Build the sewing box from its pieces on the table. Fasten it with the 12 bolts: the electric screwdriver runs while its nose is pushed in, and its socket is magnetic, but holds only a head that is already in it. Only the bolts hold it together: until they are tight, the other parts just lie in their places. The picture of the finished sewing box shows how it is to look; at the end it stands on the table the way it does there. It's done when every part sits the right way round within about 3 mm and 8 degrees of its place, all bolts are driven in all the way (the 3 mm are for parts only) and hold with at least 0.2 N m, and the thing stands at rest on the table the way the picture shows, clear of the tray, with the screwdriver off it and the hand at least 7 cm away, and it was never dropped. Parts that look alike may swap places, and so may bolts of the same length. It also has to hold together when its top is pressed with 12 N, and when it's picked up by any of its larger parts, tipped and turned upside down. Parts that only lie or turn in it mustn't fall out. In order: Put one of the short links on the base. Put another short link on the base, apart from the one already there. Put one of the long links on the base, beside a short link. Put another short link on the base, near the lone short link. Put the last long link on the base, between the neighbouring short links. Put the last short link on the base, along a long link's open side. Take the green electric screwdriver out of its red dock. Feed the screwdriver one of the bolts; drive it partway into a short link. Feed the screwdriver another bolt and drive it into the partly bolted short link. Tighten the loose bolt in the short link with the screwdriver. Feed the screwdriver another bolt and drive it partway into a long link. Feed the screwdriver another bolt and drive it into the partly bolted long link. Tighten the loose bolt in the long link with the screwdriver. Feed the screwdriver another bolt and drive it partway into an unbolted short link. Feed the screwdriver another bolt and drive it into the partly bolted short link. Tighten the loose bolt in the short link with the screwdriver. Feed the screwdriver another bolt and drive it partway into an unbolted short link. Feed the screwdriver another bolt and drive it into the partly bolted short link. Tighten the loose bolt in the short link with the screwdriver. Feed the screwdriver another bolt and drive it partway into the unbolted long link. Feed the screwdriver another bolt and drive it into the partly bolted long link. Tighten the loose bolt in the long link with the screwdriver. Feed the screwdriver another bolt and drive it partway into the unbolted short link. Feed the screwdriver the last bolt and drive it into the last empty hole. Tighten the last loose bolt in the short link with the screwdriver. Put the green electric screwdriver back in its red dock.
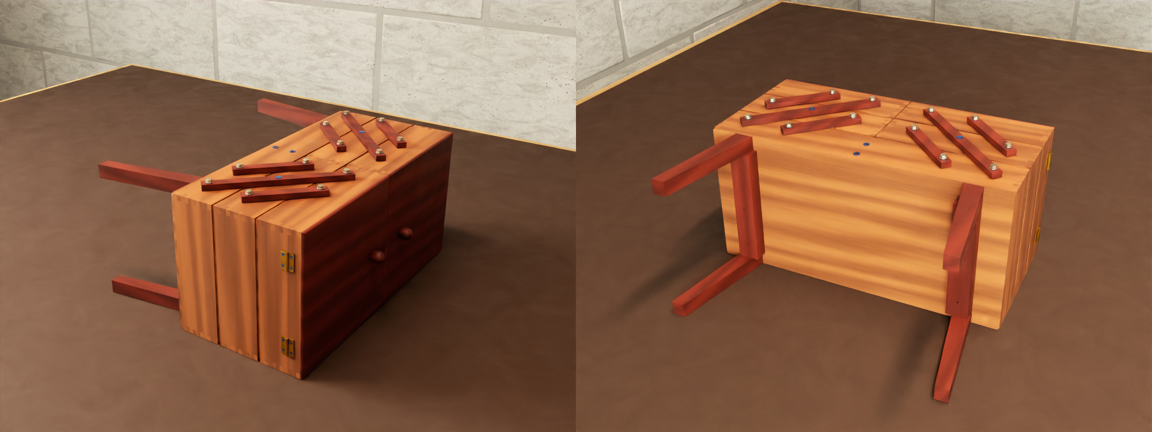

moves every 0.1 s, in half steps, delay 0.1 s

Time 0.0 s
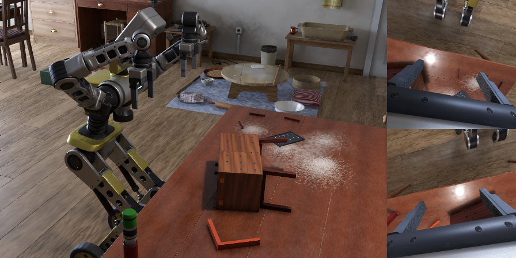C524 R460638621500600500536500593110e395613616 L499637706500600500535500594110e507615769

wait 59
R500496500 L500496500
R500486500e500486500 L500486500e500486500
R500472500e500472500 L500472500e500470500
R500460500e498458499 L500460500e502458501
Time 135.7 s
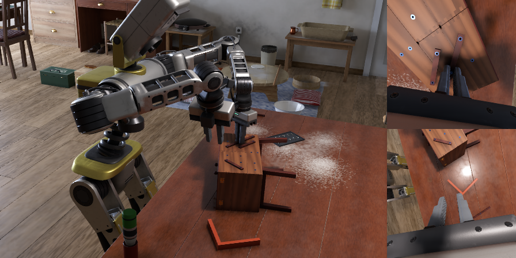C524 R519631533513594532593500462023e446595491 L548678629501600500435501576009e539608699

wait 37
L500504500500500500514
L500504500500500500508
hold
hold
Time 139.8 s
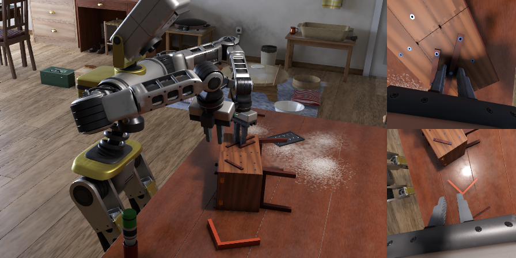C524 R519631533513594532593500462023e446595491 L548679629501600500434500576017e539608699

L500498500
L499490502
L498478503500498500513
L499472518502494501500
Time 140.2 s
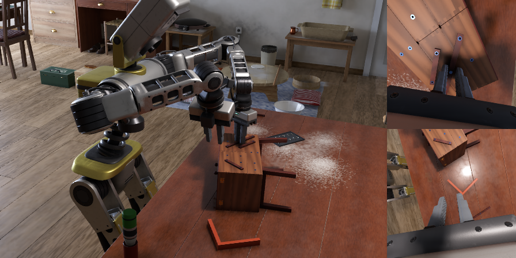C524 R519631533513594532593500462023e446595491 L548676629501600500434501575030e538607699

L497472536502488501500
L496480561500482500500e461498558
L492490584500478500500
L494496596499476502500
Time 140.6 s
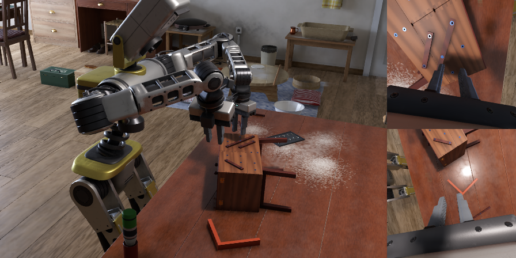C524 R519631533513594532593500462023e446595491 L547672641501600501426500567030e530608711

L498498601499476502500
L500510602502476501500
L495524602502476501500
R500500500 L491532597502476501500
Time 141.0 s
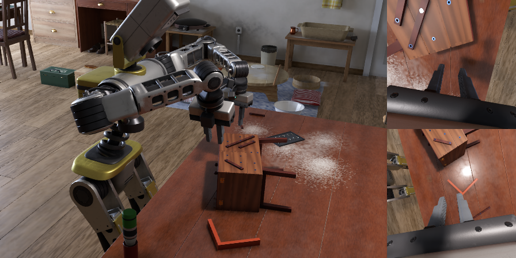C524 R519631533513594532593500462023e446595491 L546674663500600500415500552030e512617727

L492532588500478500500
L495532586500478500500
L497532591502476501500
L498536594502476501500
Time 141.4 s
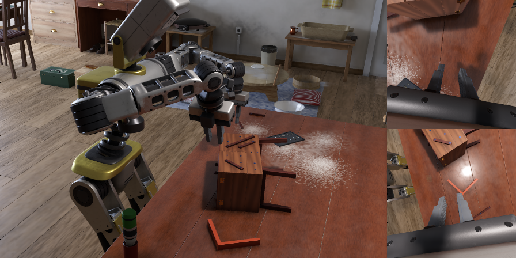C524 R519631533513594532593500462023e446595491 L544681682500600500407500537030e494625735

L499538592501476498500e427526513
L498538594501476498500
L496538593500476500500
L491538597502476501500e445518502
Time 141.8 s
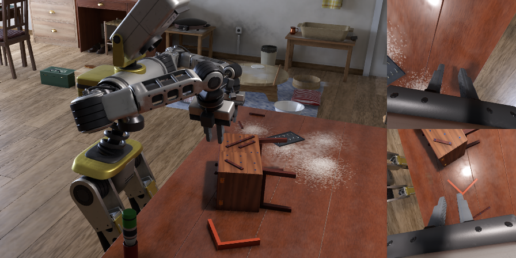C524 R519631533513594532593500462023e446595491 L543689703500600500402500519030e480630737

L490534599500476500500
L491532597500476500500
L492532591503476499500e470508499
L495534586503478499500
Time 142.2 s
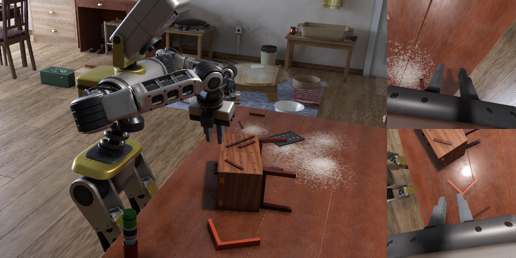C524 R519631533513594532593500462023e446595491 L541697723500600500400500501030e471632736

L499536581500478500500
L499528564500482500500e498506499
L500518542501488498500
L501508522
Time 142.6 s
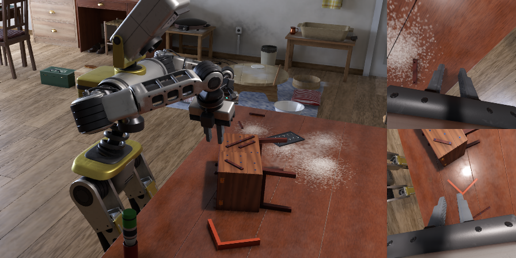C524 R519631533513594532593500462023e446595491 L541703737500600500401500488030e470634736

L500502507502498501500
hold
hold
hold
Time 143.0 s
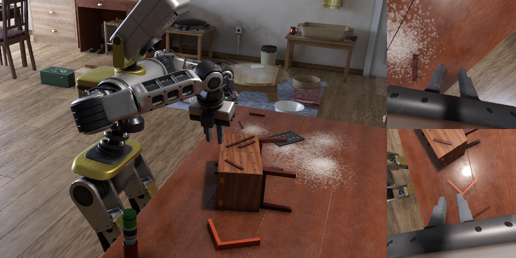C524 R519631533513594532593500462023e446595491 L541703738500600500401500487030e470633736

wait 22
L508504502
L518508506
L531512511
L545516515
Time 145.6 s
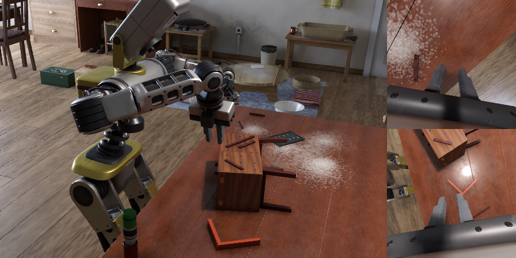C524 R519631533513594532593500462023e446595491 L543704739499600500401500487030e475633736

L559520519
L567522524
L565520524e583468489
L553518520501502498506e577462483
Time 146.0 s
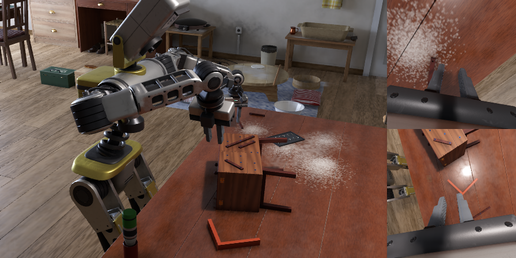C524 R519631533513594532593500462023e446595491 L556709744499600500401499487030e491628735

L537514513
L524508510499500497500
L509508505
hold
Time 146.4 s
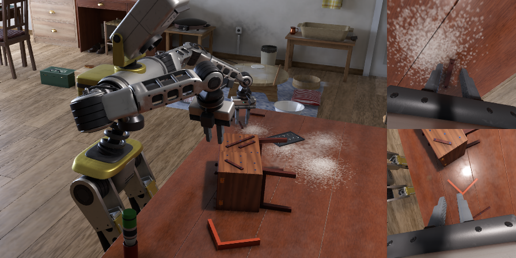C524 R519631533513594532593500462023e446594491 L563711746500600500401500488036e500624733

hold
hold
hold
hold
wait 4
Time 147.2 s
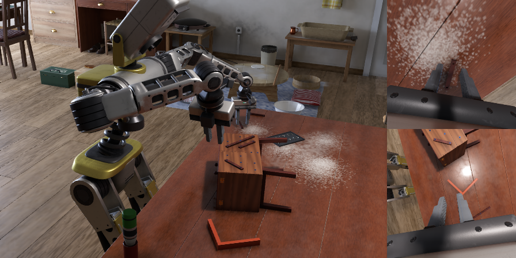C524 R519631533513594532593500462023e446594491 L563711746500600500401500488036e500624733

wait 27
L500504500
L500508500500498500500
L500512500
L500516500
L500514500
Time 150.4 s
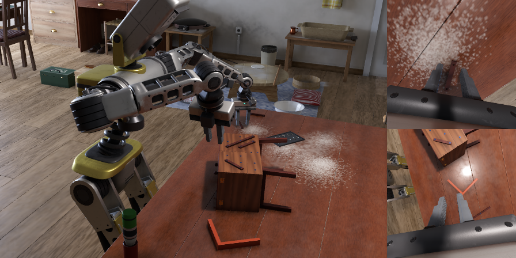C524 R519631533513594532593500462023e446594491 L563713746500600500401500487036e502623732

L498508499
hold
hold
L500500500500500500464
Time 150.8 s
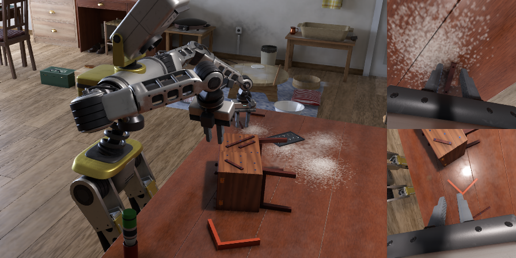C524 R519631533513594532593500462023e446594491 L563715746500600500401500487036e503623732

hold
hold
hold
hold
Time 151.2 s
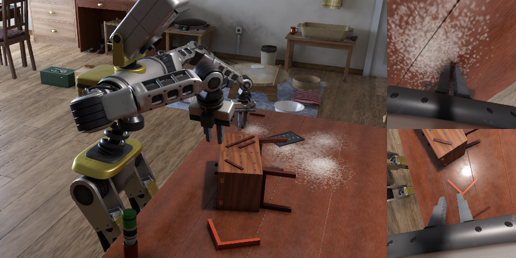C524 R519631533513594532593500462023e446594491 L563715746500600500401500487009e503623732

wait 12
R501502505504500498500 L500496500
R505504515512500496500 L498490499
R510506529525500489503 L496480488497500501500
R517510545542500483500 L494466471493502500500e471504510
